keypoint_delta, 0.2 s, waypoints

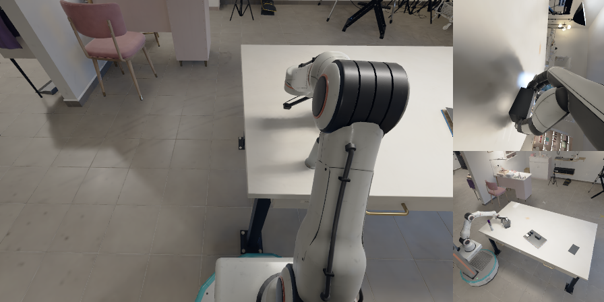R 468 557 609, 66 57 -48, 59 0 81, 80, tips 21 15 177, 34 116 178, 9 116 178, -14 60 80, -31 59 72. Base. Head 0 50. Camera 592, 0 77 64, 100 0 0

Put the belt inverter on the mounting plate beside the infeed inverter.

R500485500509500512492500489t502534495i499482498m499482496r500501499l501500500 B500500500
